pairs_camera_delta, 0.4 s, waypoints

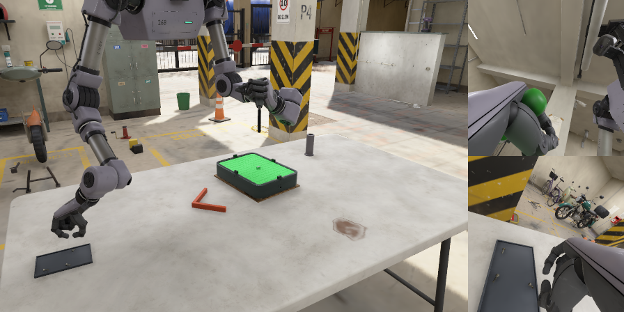R -485 244 1017, -2 93 37, -99 -7 11, 1, tips 15 35 108, 22 58 110, 5 44 74, -11 40 66, -27 38 60. L 21 -234 1118, -99 -12 -12, -16 45 88, 0, tips 15 -22 123, 19 -28 114, 5 -43 76, -11 -39 74, -26 -36 72. Base. Camera 641, -1 -93 -37

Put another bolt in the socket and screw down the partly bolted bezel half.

R: position x=+0 y=+42 z=+16 grip=-1 thumb thumb_x=+0 thumb_y=+0 thumb_z=+0 index index_x=+0 index_y=+0 index_z=+0 middle middle_x=+0 middle_y=+0 middle_z=+0 ring ring_x=+0 ring_y=+0 ring_z=+0 little little_x=+0 little_y=+0 little_z=+0 | L: position x=+0 y=+0 z=+0 rotation rx=-0.1 ry=-0.1 rz=-0.3 thumb thumb_x=+5 thumb_y=-18 thumb_z=-3 index index_x=-1 index_y=+15 index_z=-13 middle middle_x=+0 middle_y=+0 middle_z=-3 ring ring_x=+0 ring_y=-2 ring_z=-8 little little_x=+0 little_y=-1 little_z=-13 | base forward=+0 left=+0 turn_left=+0.0
